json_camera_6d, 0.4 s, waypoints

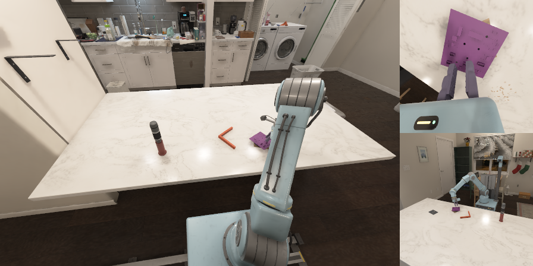R 395 23 785, -27 59 76, 40 -64 65, 18. Base. Camera 1397, 0 -71 -70
{"arm": {"position": [0.395, 0.023, 0.785], "rotation": [-0.875, -0.480, 0.066, 0.403, -0.644, 0.650], "gripper": 0.018}, "base": [0.000, 0.000, 0.000]}

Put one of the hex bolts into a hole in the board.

{"arm": {"position": [0.378, 0.011, 0.798], "rotation": [-0.929, -0.248, -0.276, -0.025, -0.700, 0.714], "gripper": 0.018}, "base": [0.000, 0.000, 0.000]}
